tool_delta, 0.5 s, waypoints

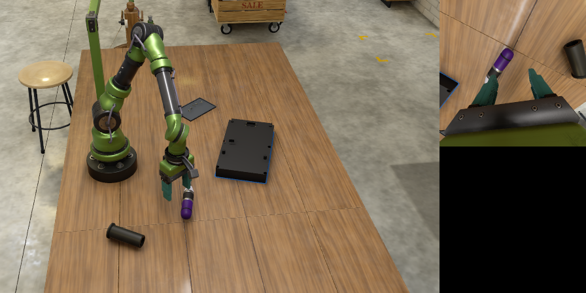R -99 1038 1132, -2 100 3, -70 0 -71, 66. Camera 1902, 2 61 79, 100 -3 0

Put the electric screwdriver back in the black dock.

R500471506506487565500
